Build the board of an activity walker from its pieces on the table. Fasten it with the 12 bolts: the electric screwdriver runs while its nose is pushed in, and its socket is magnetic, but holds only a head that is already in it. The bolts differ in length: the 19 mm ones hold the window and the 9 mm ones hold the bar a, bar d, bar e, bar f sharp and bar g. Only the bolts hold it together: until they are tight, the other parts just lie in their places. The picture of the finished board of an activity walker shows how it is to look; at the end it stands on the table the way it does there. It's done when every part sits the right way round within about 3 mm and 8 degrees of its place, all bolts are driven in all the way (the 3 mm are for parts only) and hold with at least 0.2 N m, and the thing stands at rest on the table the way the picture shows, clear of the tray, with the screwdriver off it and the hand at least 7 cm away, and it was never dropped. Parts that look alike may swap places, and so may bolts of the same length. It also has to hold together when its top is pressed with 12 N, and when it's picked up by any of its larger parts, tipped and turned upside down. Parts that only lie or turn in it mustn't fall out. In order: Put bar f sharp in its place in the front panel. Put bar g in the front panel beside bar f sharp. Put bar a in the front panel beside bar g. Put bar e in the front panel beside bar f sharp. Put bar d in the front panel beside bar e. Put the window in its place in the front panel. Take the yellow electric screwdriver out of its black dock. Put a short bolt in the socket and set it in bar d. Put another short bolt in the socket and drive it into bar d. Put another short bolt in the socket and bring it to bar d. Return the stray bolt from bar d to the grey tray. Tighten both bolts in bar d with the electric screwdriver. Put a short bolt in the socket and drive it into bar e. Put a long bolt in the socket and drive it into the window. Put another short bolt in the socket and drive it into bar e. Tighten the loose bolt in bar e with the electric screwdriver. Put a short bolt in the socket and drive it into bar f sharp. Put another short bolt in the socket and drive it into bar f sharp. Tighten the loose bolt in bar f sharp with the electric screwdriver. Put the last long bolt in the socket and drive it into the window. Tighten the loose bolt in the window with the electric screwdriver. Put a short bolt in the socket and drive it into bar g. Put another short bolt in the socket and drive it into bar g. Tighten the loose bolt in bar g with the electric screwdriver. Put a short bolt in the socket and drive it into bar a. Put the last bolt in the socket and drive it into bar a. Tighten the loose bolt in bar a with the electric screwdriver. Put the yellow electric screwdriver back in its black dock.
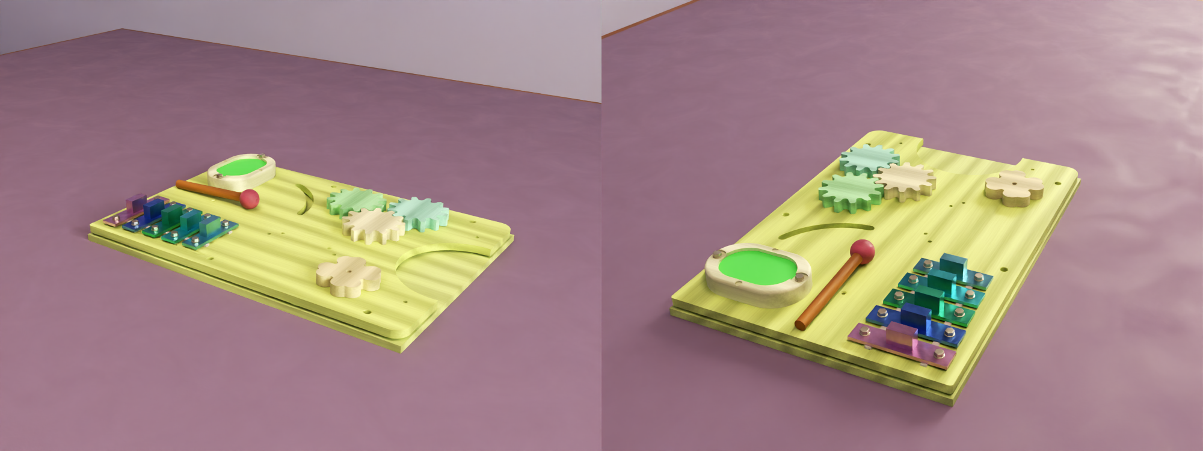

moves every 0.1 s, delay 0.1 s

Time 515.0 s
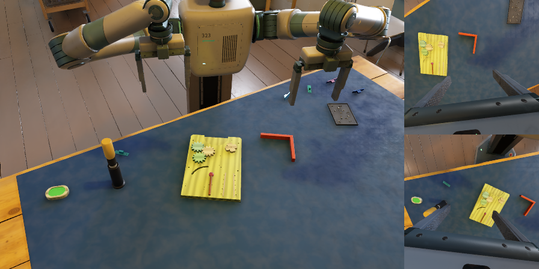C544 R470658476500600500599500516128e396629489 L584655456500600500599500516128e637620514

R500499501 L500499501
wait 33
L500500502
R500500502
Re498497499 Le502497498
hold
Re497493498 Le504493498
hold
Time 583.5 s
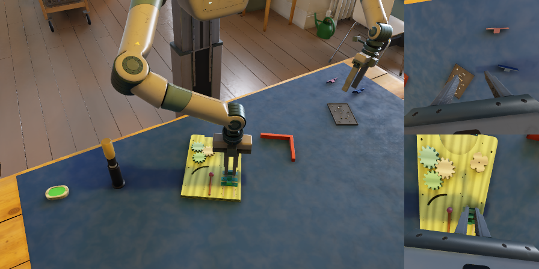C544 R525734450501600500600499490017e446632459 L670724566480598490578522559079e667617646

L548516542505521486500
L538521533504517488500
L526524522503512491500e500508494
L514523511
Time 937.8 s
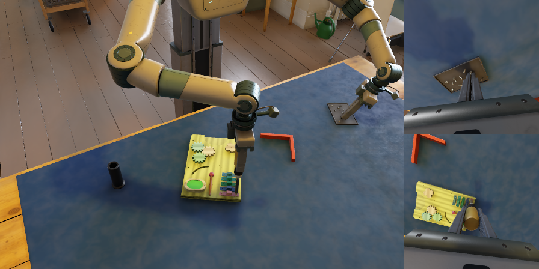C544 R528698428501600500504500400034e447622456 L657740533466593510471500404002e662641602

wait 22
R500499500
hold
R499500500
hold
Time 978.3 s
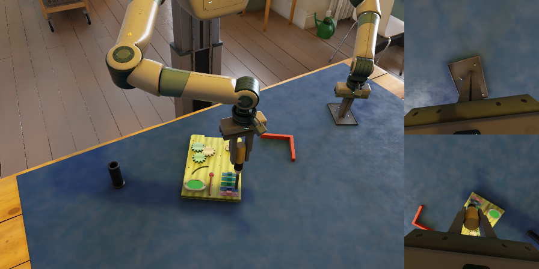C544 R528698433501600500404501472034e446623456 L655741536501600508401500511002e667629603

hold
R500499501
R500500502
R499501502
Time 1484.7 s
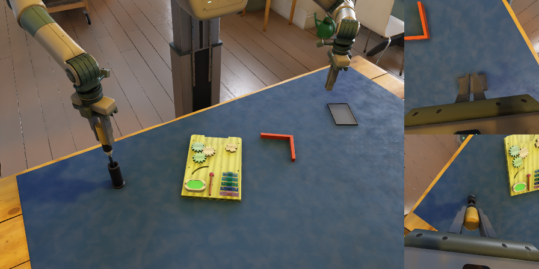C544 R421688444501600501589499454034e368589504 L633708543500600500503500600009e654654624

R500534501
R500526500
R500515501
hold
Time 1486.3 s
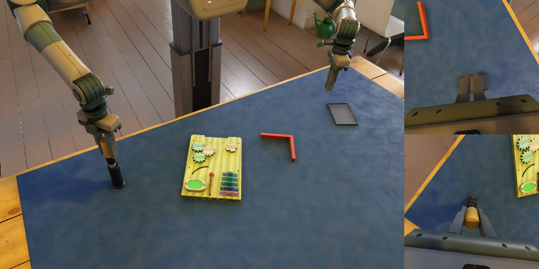C544 R421702444501600501589499454034e370596501 L633708543500600500503500600009e654654624

R500502501
R500501501
R500501500
R500501500499500501500
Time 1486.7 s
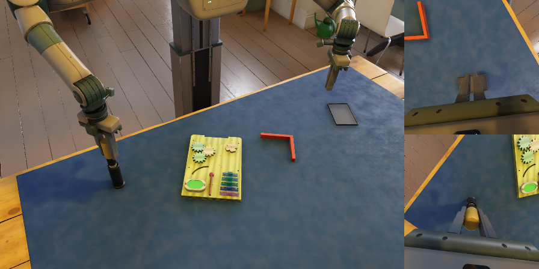C544 R422703444502600502589499454034e371596501 L633708543500600500503500600009e654654624

R500502500
R499502500
R500503500
R500499501500500500500
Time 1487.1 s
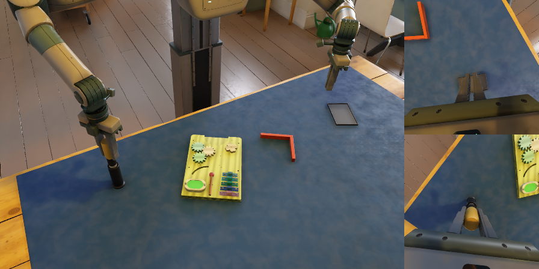C544 R422704444501600501589500454034e371597500 L633708543500600500503500600009e654654624

R500499500
hold
hold
hold
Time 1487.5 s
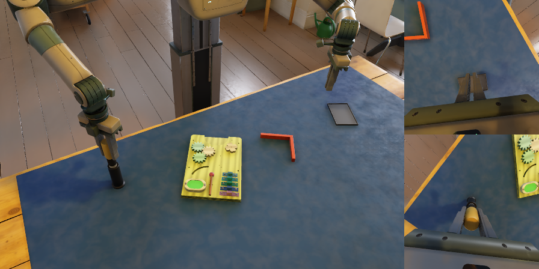C544 R422704444501600502589500454034e371597500 L633708543500600500503500600009e654654624

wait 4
R500499500499500500528
hold
hold
hold
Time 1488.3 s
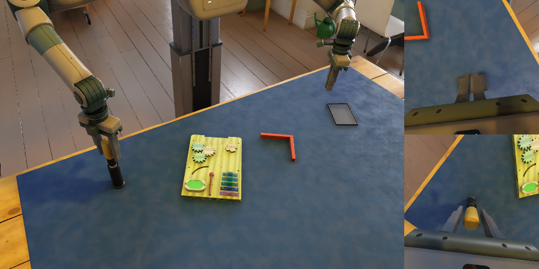C544 R422704444501600502589500454062e371597500 L633708543500600500503500600009e654654624

hold
R500495502
R500489502
R500478502
R500467502
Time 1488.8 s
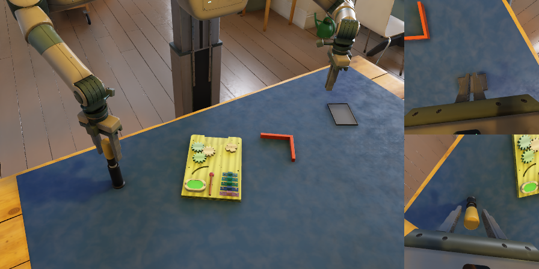C544 R422703444501600501589499454062e371596501 L633708543500600500503500600009e654654624

R501456501
R501448501
R500448500
R500453501
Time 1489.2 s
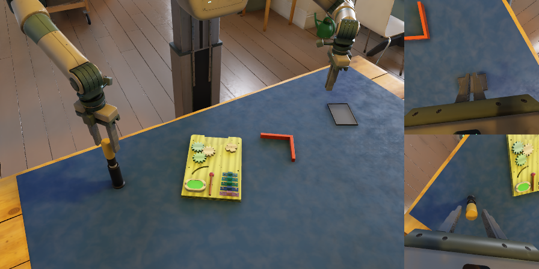C544 R422691444501600501589499454062e369591503 L633708543500600500503500600009e654654624

R499464501
R499475501
R500486501
R500493502
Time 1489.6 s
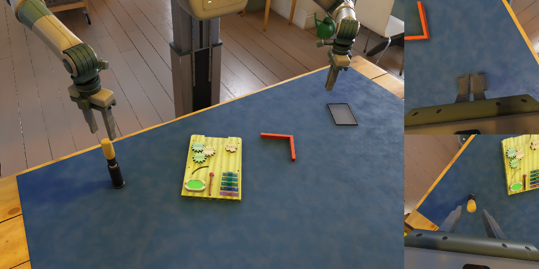C544 R421678444501600501589499454062e367587506 L633708543500600500503500600009e654654624

hold
hold
hold
hold
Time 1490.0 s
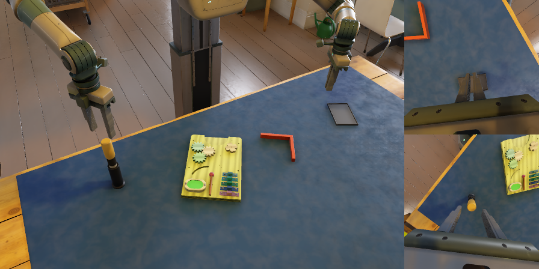C544 R421676444501600501589500454062e367586506 L633708543500600500503500600009e654654624

hold
hold
hold
hold
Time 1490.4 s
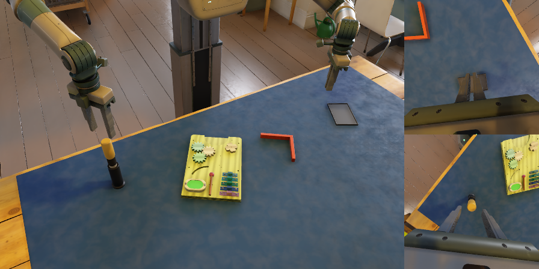C544 R421676444501600501589500454062e367586506 L633708543500600500503500600009e654654624

hold
hold
hold
hold
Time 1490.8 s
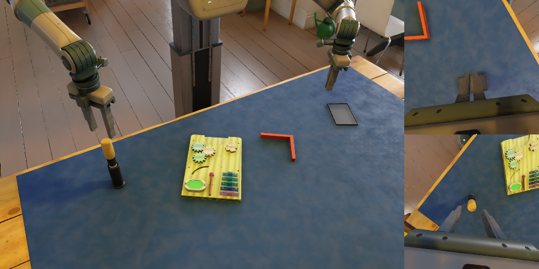C544 R421676444501600501589500454062e367586506 L633708543500600500503500600009e654654624

done
